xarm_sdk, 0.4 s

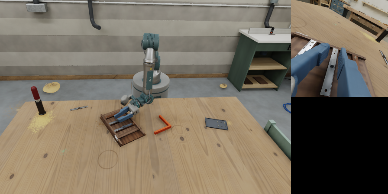R 540 -304 819, 42 -85 -31, -88 -47 9, 26. Base. Camera 1525 -239 1654, -82 10 -56, 10 99 3
arm.set_servo_cartesian([540.1, -303.7, 819.5, 163.8, -71.2, -46.7])
arm.set_gripper_position(244)
base.move(0.0, 0.0, 0.0)

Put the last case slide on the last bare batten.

arm.set_servo_cartesian([539.5, -298.4, 824.9, 164.6, -71.1, -47.7])
base.move(0.0, 0.1, 0.0)
